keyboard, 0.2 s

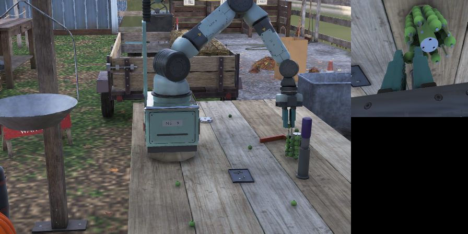R 450 554 1755, 2 98 -17, 99 0 11, 16. Camera 694, 0 28 96, 100 0 0

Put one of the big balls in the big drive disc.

> f5 s1 l1 x16
